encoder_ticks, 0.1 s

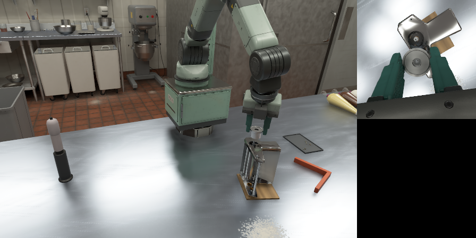R joints 9 38 8 96 7 60 34, 458 -12 235, -24 20 -95, 65 76 0, 38. Camera 975 -466 579, -84 32 -44, 35 94 1
2147,2480,2138,3145,2133,2734,2437,38

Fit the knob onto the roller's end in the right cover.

2144,2478,2139,3154,2134,2726,2439,0
